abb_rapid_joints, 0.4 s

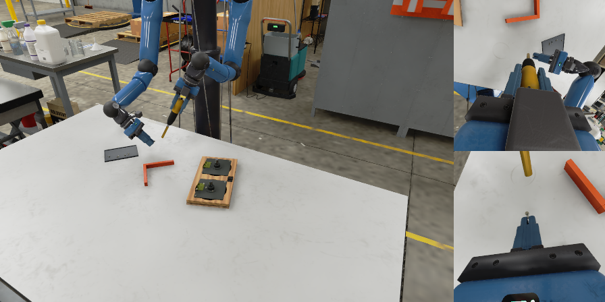R joints 15 14 67 41 -93 72, 494 -177 41, 0 68 -74, 100 0 0, 2. L joints -20 14 106 23 -100 32, 508 -30 231, 16 -47 -87, 2 -88 48, 31. Torso joints 734. Base. Camera 1657 290 791, -83 -8 -55, -9 100 1
T_ROB_R: MoveAbsJ [15.2,13.8,66.6,41.0,-93.0,72.4], vmax, fine, tool0;
T_ROB_R: g_MoveTo 1.8;
T_ROB_L: MoveAbsJ [-20.1,14.2,106.4,22.8,-100.0,31.8], vmax, fine, tool0;
T_ROB_L: g_MoveTo 30.6;
Set_torso [734.4];
Set_base [0.0,0.0,0.0];

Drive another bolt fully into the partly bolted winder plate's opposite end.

T_ROB_R: MoveAbsJ [15.4,13.8,65.0,42.1,-92.0,71.1], vmax, fine, tool0;
T_ROB_R: g_MoveTo 0.4;
T_ROB_L: MoveAbsJ [-22.6,13.5,102.6,23.6,-94.1,31.6], vmax, fine, tool0;
T_ROB_L: g_MoveTo 0.0;
Set_base [0.1,0.1,0.0];
